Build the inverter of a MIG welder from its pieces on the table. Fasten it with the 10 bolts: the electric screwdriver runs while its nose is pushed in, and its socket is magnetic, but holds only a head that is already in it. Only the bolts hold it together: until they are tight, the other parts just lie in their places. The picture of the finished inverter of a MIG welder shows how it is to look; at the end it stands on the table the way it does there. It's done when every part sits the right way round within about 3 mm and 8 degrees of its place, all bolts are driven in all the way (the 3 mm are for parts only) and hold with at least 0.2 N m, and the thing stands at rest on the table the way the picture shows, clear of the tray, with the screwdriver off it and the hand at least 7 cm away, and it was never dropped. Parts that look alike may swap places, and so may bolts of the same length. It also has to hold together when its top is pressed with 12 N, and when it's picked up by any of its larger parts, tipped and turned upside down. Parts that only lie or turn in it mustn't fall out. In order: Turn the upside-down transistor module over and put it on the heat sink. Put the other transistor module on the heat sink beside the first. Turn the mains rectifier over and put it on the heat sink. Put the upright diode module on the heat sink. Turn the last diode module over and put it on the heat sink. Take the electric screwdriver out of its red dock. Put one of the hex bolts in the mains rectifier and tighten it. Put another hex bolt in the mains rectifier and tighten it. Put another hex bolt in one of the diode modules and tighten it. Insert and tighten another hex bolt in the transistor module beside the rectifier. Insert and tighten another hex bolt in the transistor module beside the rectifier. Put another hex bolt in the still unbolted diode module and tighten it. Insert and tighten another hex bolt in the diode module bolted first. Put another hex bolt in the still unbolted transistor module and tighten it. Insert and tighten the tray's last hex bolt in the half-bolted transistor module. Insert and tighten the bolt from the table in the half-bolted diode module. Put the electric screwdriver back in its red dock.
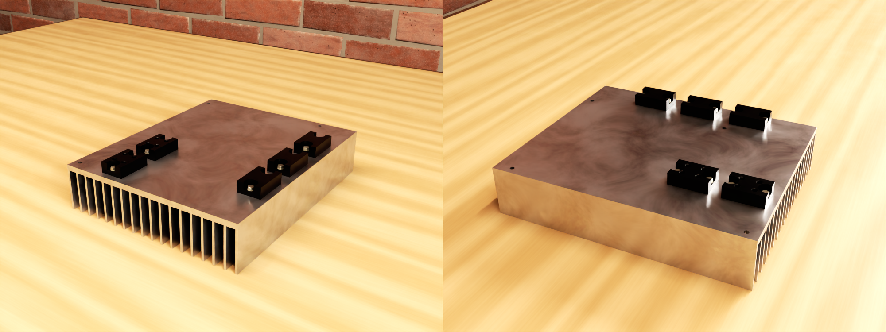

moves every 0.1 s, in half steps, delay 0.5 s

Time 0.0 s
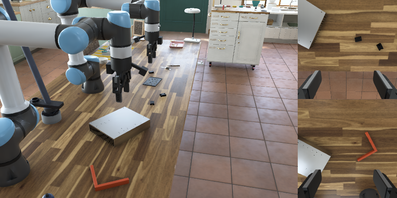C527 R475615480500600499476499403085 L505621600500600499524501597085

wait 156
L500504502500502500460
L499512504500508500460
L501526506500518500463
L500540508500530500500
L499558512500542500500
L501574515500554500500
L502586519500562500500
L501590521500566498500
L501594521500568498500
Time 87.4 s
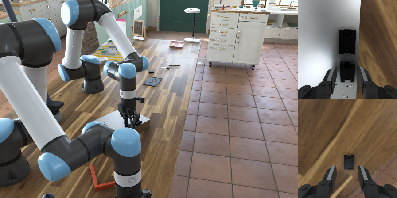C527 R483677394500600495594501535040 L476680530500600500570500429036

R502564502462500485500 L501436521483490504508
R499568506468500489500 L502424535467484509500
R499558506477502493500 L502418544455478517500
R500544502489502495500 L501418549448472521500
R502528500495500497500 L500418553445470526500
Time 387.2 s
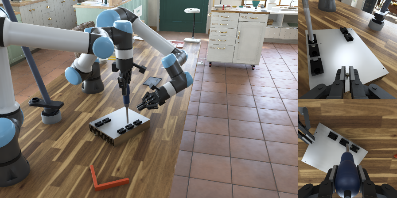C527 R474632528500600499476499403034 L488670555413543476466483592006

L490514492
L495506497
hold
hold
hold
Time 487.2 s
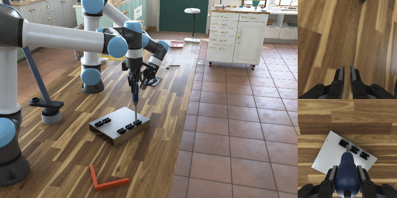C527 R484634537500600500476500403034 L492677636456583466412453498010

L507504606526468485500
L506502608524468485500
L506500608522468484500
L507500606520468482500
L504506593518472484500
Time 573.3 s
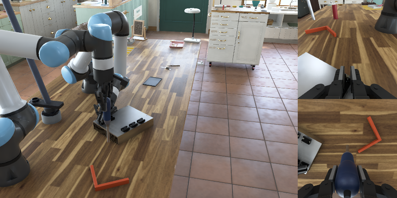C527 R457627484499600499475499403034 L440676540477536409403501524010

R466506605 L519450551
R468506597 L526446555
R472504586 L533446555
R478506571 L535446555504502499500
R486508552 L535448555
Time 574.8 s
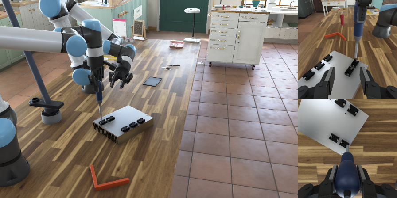C527 R441633538501600500476500403034 L460644575479538410403501523044

L549500581
L545500572504502501500
L536500557
L526500541
L517502526
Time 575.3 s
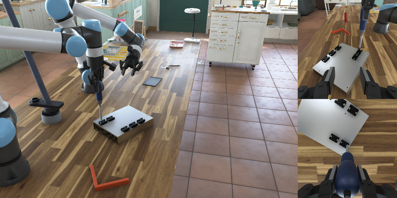C527 R441633538501600500476500403034 L474638598480541411403501523044

L509502514
hold
L502500500
L502500500500500498500
hold
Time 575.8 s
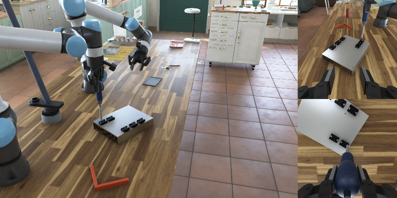C527 R441633538501600500476500403034 L484638615479543412403501523044

L500500500
hold
hold
hold
hold
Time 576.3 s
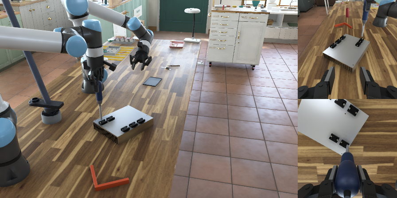C527 R441633538501600500476500403034 L485638617479543412403501524044

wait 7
R498502502
R491508502
R487510501
R492510500
R498510500
R500510500
R502506500
R502504500
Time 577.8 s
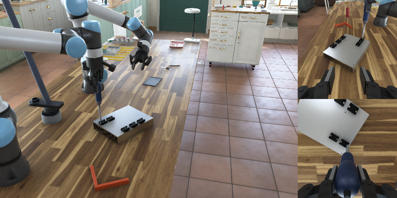C527 R440634539500600499476500403034 L485638617479543412403501524044

R502502500
R502502502
R502502502
R502504502500500500500
R500504500
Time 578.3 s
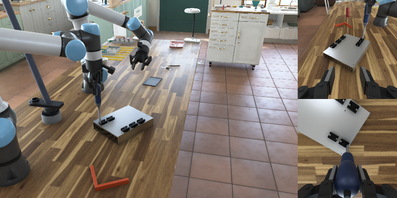C527 R439637539500600500476500403034 L485638617479543412403501524044

R500504500
R500506498
R500508500
R500508500
hold
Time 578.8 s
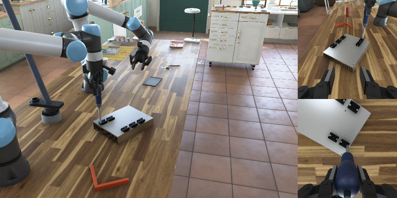C527 R440638539500600499476499403034 L485638617479543412403501524044

R498506498
hold
hold
R500506500
hold
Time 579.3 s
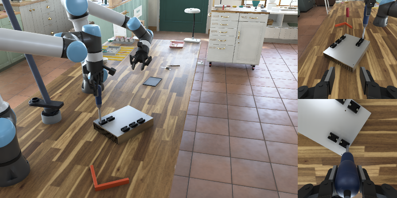C527 R440639539500600499476499403034 L485638617479543412403501524044

hold
hold
hold
hold
hold
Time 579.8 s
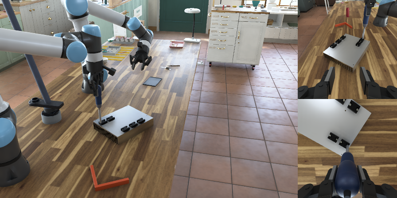C527 R440639539500600499476499403034 L485638617479543412403501524044

R500508500
R500510500
hold
R500508498
hold
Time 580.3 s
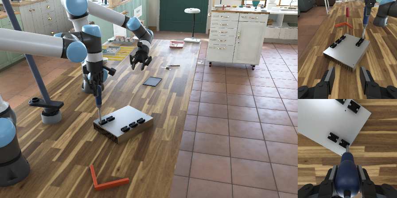C527 R440639539500600499476499403034 L485638617479543412403501524044

R498508500
hold
hold
R500508500
hold
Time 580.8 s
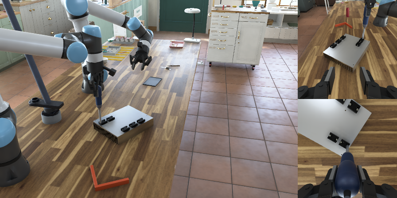C527 R440639539500600500476500403034 L485638617479543412403501524044

hold
hold
hold
hold
hold
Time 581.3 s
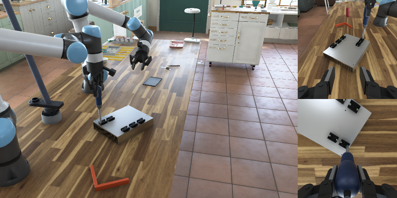C527 R440640539500600499476499403034 L485638617479543412403501524044

hold
hold
hold
hold
hold
